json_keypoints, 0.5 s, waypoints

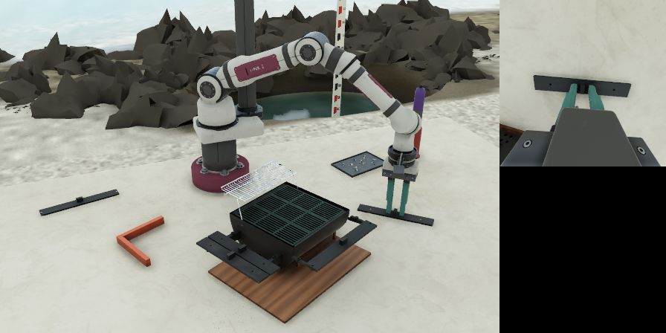R 344 378 20, 0 0 -100, 66 75 0, 22. Camera 1349 -300 773, -85 24 -47, 29 96 -3
{"arm": {"points": [344.0, 378.1, 140.3, 330.1, 362.6, 20.2, 357.8, 393.8, 20.3]}}

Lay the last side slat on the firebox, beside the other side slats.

{"arm": {"points": [344.0, 378.0, 139.6, 337.1, 370.3, 19.6, 351.1, 386.1, 19.7]}}
